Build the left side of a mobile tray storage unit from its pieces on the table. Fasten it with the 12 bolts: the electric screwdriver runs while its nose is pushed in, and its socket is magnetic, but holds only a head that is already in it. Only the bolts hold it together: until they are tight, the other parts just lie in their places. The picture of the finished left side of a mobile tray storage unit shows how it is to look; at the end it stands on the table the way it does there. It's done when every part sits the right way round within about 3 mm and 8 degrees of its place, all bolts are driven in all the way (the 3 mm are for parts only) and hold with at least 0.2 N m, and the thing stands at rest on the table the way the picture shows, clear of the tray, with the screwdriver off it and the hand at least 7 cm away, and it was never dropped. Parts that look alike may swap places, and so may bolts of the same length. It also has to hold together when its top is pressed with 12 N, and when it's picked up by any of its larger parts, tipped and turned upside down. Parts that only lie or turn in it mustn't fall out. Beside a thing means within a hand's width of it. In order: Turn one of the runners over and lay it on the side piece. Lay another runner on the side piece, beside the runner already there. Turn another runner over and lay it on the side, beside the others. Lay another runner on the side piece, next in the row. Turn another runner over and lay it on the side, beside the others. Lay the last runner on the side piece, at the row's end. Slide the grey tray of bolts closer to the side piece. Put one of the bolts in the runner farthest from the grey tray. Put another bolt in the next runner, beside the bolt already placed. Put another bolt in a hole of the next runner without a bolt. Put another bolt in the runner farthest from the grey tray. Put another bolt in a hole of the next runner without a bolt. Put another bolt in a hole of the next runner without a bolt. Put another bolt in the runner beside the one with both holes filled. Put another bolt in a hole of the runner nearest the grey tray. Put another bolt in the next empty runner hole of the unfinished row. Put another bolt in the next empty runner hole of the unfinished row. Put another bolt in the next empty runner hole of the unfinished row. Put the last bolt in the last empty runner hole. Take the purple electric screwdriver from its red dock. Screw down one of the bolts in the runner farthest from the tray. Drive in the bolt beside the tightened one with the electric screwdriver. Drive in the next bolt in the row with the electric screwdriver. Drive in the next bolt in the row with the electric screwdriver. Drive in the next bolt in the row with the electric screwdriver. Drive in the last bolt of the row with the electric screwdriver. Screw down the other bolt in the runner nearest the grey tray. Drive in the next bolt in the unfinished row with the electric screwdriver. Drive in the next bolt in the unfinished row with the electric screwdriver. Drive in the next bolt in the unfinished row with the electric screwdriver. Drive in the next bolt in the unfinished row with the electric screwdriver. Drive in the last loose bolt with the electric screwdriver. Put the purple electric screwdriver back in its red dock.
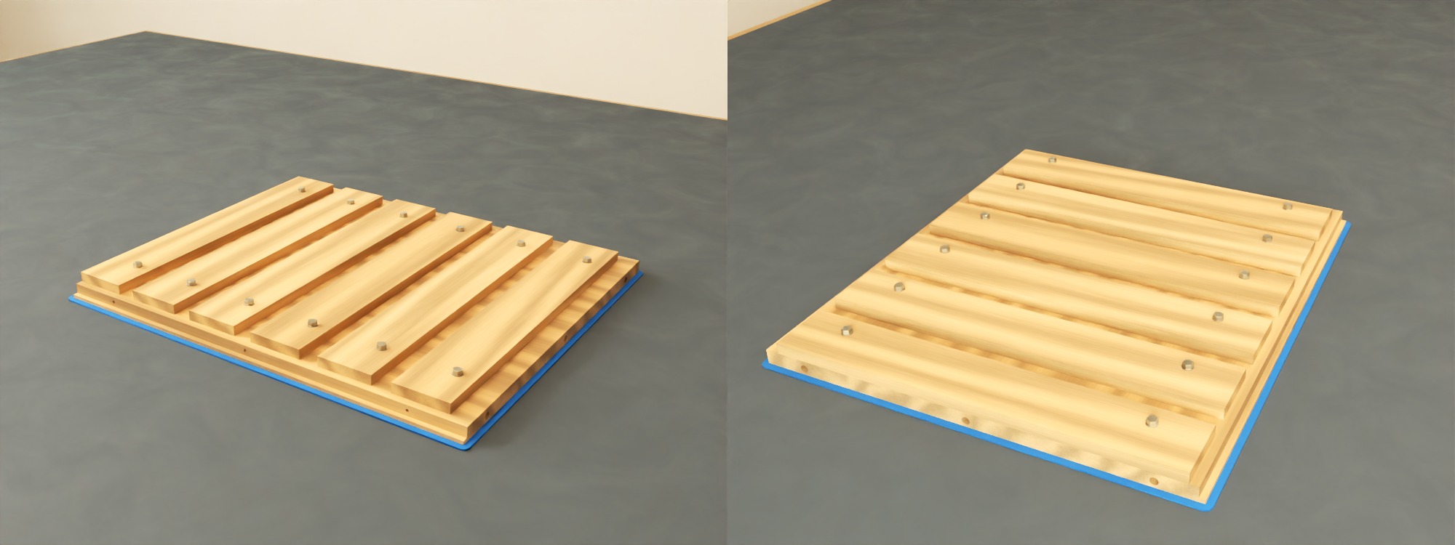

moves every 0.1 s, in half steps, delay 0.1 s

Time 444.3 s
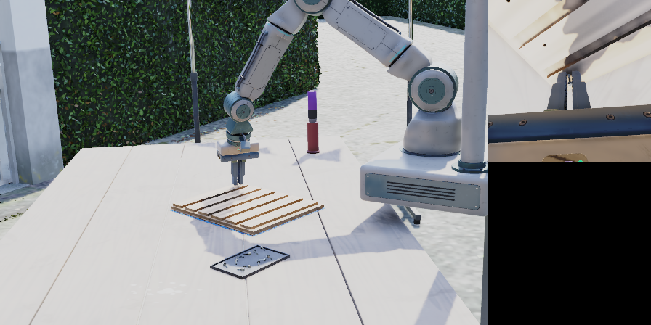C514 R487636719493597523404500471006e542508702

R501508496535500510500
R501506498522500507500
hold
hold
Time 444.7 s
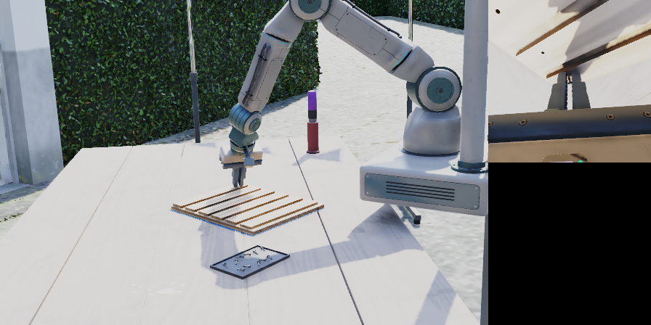C514 R487636719487589543404500470006e537509677

hold
hold
hold
hold
hold
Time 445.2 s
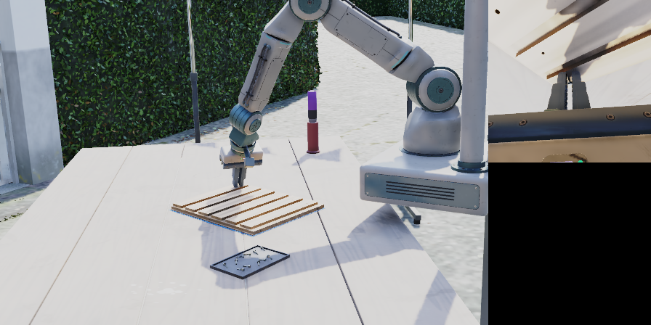C514 R487637719486590542404499471006e537509677

hold
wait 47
R500502500500500500514
R500502500500500500510
hold
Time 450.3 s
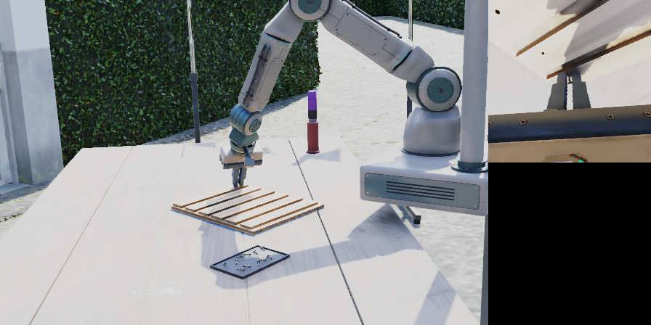C514 R487637719487590542404500471019e537509677

hold
R502496500
R501476496500500498500
R500458484495500497500
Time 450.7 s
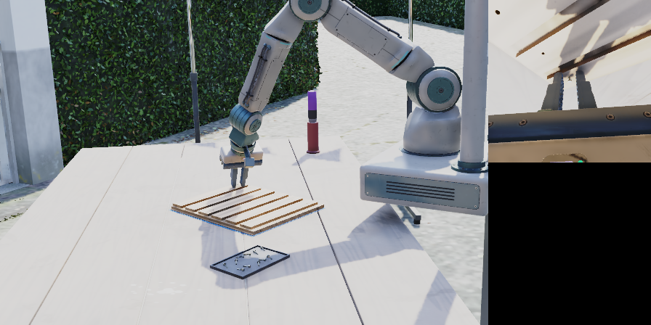C514 R487636719487590542404500471016e537509677

R499450455487504497500
R500458424478506495505
R500472399473508492500
R503484386469508491497
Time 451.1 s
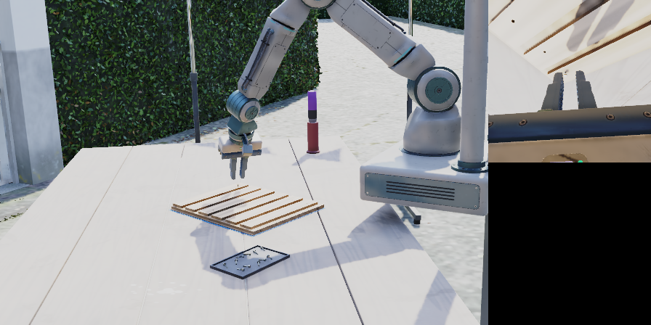C514 R487628710489593535404499472021e543502682

R502490384467508492500
R501490386465508492500e504502532
R499494389465508492500
R499496389465508492500
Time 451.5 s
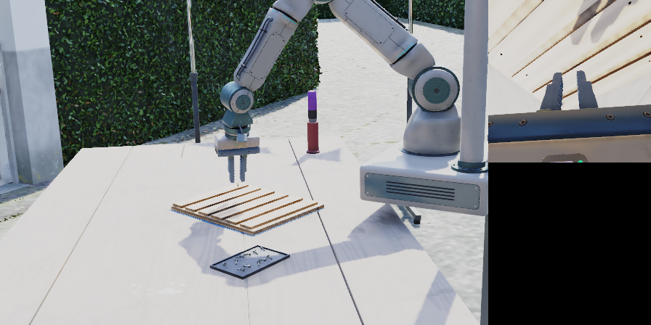C514 R488625688496599515403499478018e545500686

R500498385465508492500
R500498383466508494500
R498498385466510494500
R496500386466510494500e478528520
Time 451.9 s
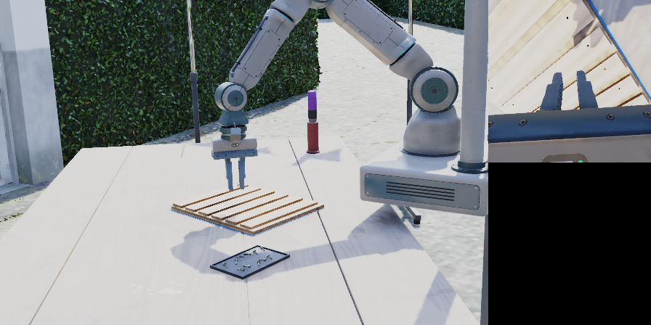C514 R487624665501600492401500483018e544502690

R498498385466508496500
R501498386466508496500
R503496386464508497500
R501498388464510497500
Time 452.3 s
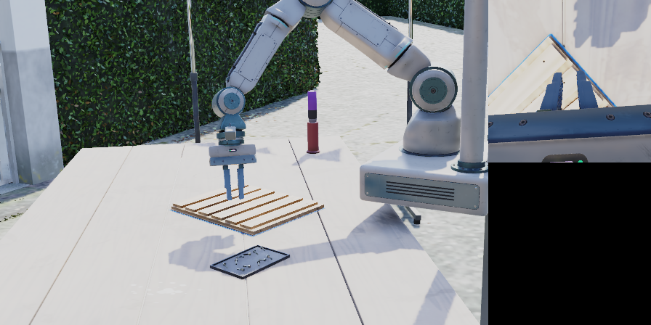C514 R487624642503595469401500489018e540507692

R502502390465510498500
R502506390467508498500
R504506390467508498500e466562519
R504506390465508500500
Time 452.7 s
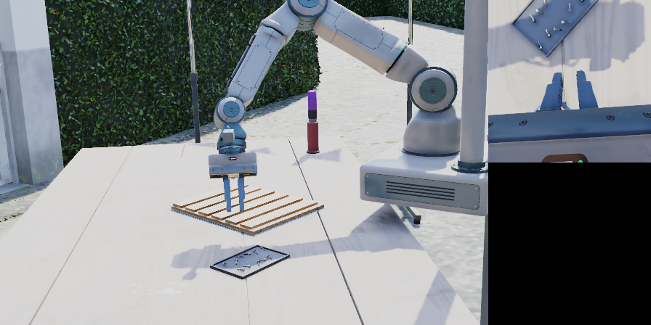C514 R488624619503585448400500495018e534516694

R504506390465508500500
R502514399467508500500
R502534417473508500500
R502552442480506501500
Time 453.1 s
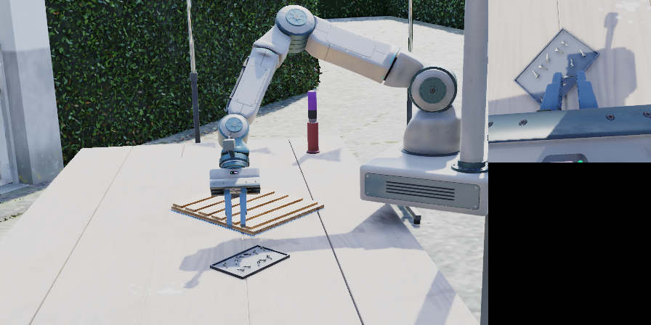C514 R489626597500571430400501500018e527530696

R501554469
R499544488
R501524498
R502508500498500500500
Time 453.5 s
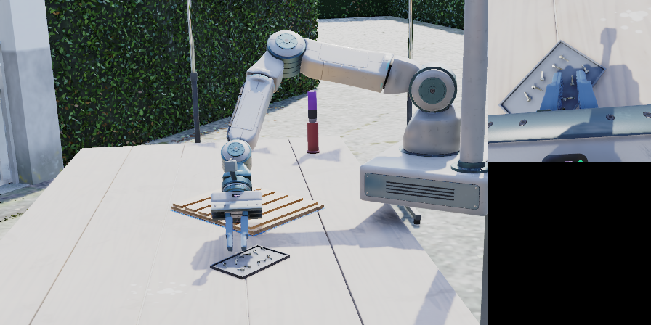C514 R489635589498565424400500503018e522544696

R500500500
hold
hold
hold
hold
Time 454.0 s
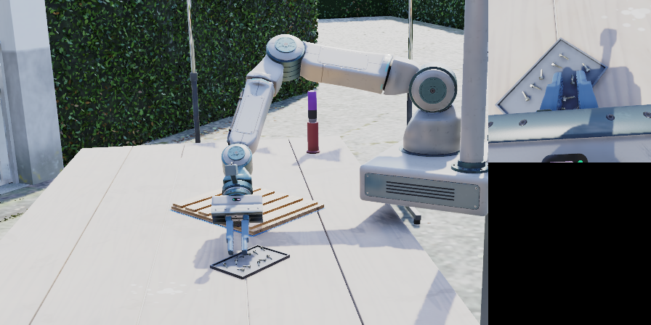C514 R489636589498564423400500503018e522546697

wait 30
R500500500500500500496
R498504499
R497506497500498500500
R497510495
R497510495
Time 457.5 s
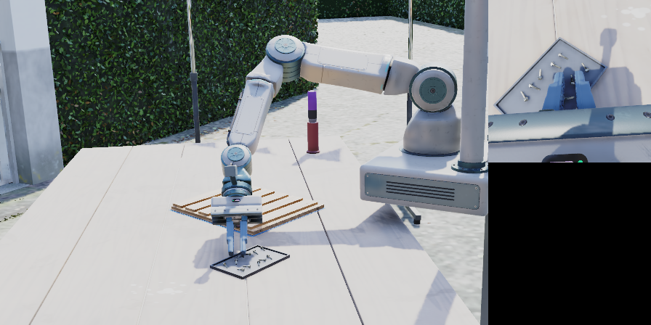C514 R488637589498564423400500502014e522547696

R499510496
R498508499
R498506499
R498506500
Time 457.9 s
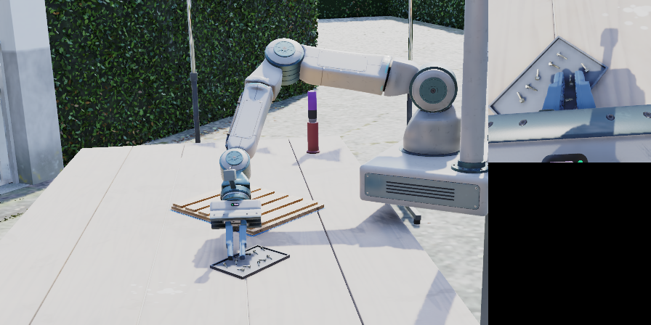C514 R488639588499564423400500502014e521549695

R499506502
R499508502
R500500500
R502500500
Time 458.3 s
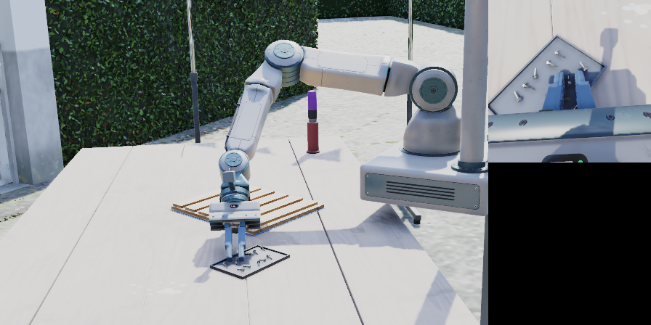C514 R487640588499564423400500502014e521549695

hold
hold
hold
hold
R500500502500500500486
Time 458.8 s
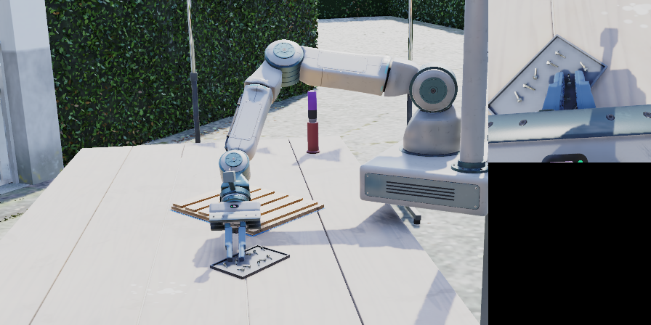C514 R488640588499564423400500502014e521549695

hold
hold
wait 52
R500498500
R500484500
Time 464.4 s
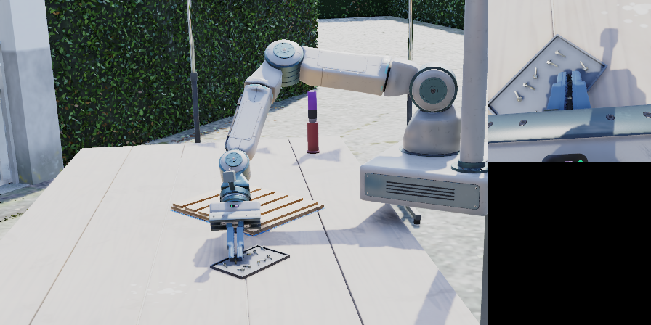C514 R488640588499564423400500502006e521549695

R499466502
R500442516504500501500
R502428534508500500500
R505440561515498501500
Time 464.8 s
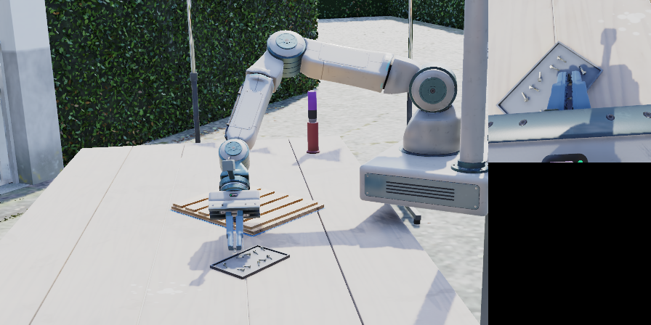C514 R487632590498565424400500502006e522543696

R504466583518498500500
R504488600522500499500
R508498607522500499500
R508500609524500498500
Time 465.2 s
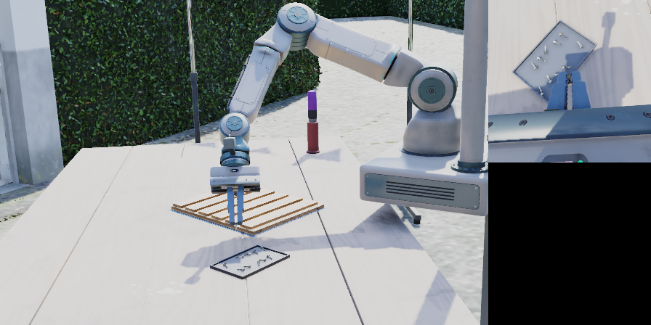C514 R488625607499574433400500502006e529527699

R509498611524500498500e535446518
R508496609525500500500
R510498609525500500500
R510498609525500500500
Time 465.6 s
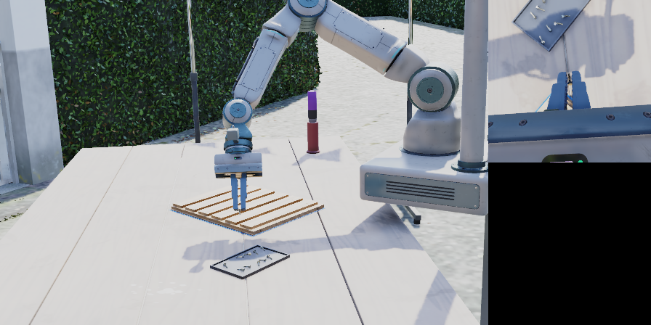C514 R490625629499584446400500502006e536515703

R512498608524498498500
R511500611522498499500
R509500613522500499500
R507500610525500500500e526474504
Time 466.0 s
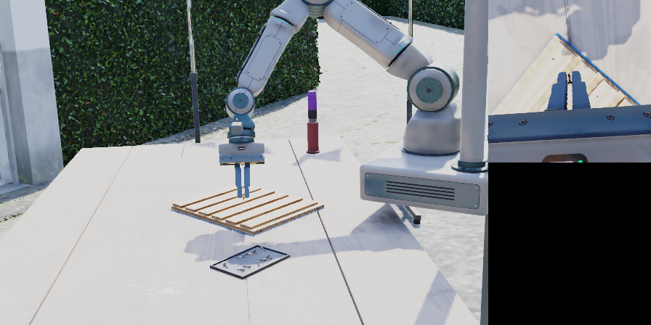C514 R492625651500592460400500501006e543507704

R505500604525500500500
R503500602525500500500
R504500606524500498500
R506498608524500498500
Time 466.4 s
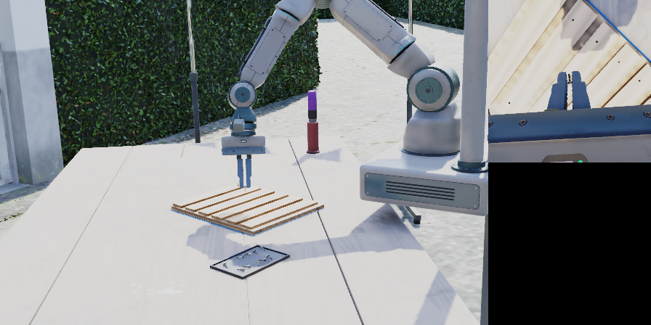C514 R493625673499597476400500502006e548502705

R508498607525500500500
R506496608525500500500
R506498606523500501500
R506508599522500499500
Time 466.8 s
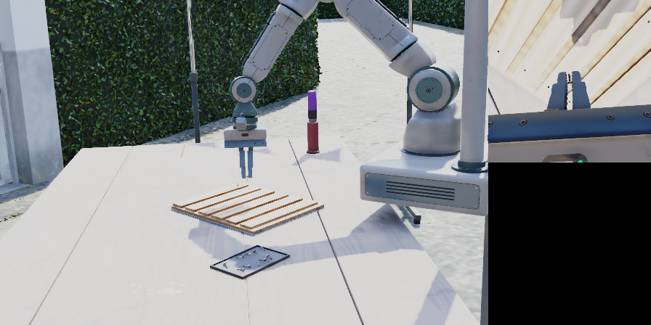C514 R495624694500600492400500501006e551499704

R508520589520500499500e495508505
R507530560515500501500
R506534533508500500500
R505526511
